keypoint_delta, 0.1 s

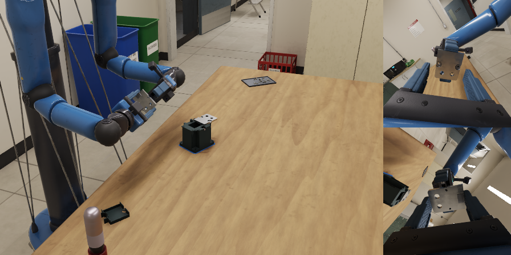R -167 537 1219, 35 1 94, -66 -71 25, 68. L -148 540 1253, -35 0 -94, -66 71 25, 72. Base. Camera 737, -1 46 89, 100 2 0

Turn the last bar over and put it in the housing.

R500500500493492503506506497 L495499493499500501500501500 B500500500
